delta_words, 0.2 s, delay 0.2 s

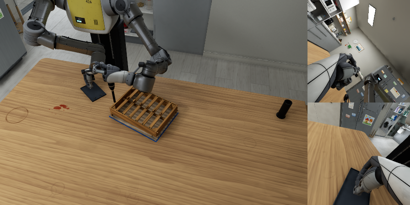R -397 1030 1097, -8 97 -24, -59 15 79, 0, tips 19 44 123, 20 55 124, 7 48 68, -11 46 60. L -250 718 937, -62 -16 77, 76 12 64, 0, tips 25 -82 120, 25 -85 102, 5 -35 63, -13 -33 58. Base. Camera 1816, -1 73 68, 100 1 0

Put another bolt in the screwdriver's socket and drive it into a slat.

R right 9 up 10 near 47 tipnear 21 cw 14 tipright 6t502507497i501495497m500500500r500499501 L left 63 up 36 away 63 cw 6t503487489i500507499m500496497r500498497 B500500500
